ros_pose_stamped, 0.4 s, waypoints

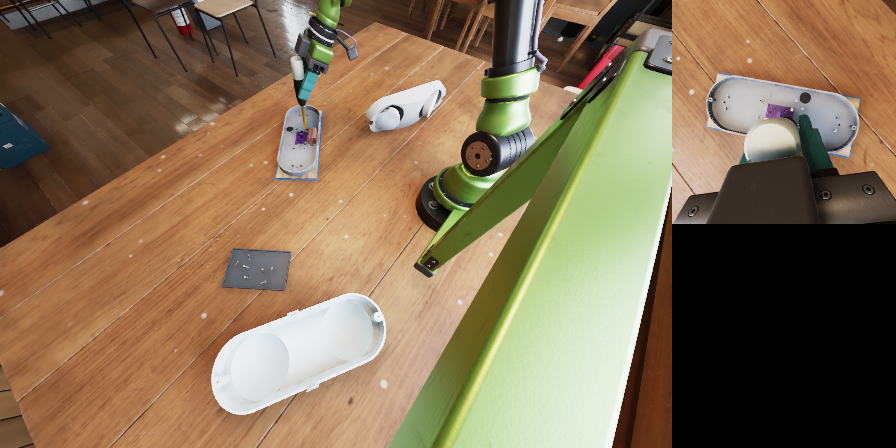R 489 39 159, 24 41 -88, 86 -51 0, 34. Camera 21 451 527, 30 -36 -88, -77 -64 0
pose: {position: {x: 0.4887, y: 0.0386, z: 0.1589}, orientation: {x: -0.842, y: -0.481, z: -0.213, w: 0.122}}
gripper: {position: 0.0342}

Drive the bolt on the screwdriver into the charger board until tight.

pose: {position: {x: 0.4886, y: 0.0381, z: 0.1550}, orientation: {x: -0.842, y: -0.481, z: -0.214, w: 0.122}}
gripper: {position: 0.0003}
